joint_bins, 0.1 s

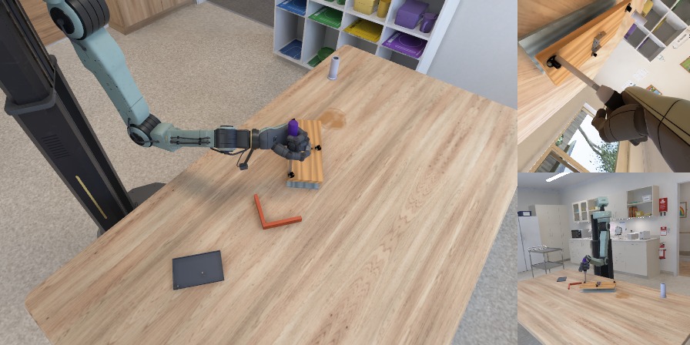R joints 44 6 106 48 -34 -137, 607 -409 205, 56 -83 0, 83 56 -7, 0, tips 44 76 123, 27 49 77, 7 48 77, -14 45 71. Torso joints 586. Base. Camera 229 -986 945, 21 59 -78, 94 -34 0

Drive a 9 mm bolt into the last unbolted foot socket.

128 128 128 128 128 128 0 128 128 128 128 128 128 128 128 128 128 128 128 128 128 128 128
